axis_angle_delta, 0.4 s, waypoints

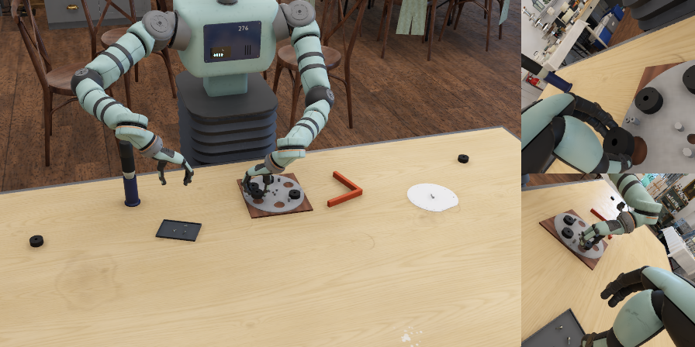R 523 -271 160, 0 1 -100, 17 99 1, 45, tips 13 10 105, 20 68 105, 5 68 105. L 468 -22 46, -1 -2 -100, 54 84 -2, 30, tips 13 -17 105, 20 -59 106, 6 -59 105. Base. Camera 1901 -444 1050, -81 24 -53, 28 96 2

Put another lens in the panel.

right position: 0.0 0.0 0.0; rotation: -0.99 -0.03 0.16 0.1; gripper: 4.5; thumb: 0.0 0.0 0.0; index: 0.0 -0.1 0.0; middle: 0.0 0.0 0.0
left position: 0.1 0.1 -1.5; rotation: -0.32 -0.75 0.58 0.4; gripper: 1.5; thumb: 0.1 -1.0 -0.1; index: -0.1 0.5 -0.1; middle: 0.0 0.5 -0.1
base: 0.0 0.0 0.0
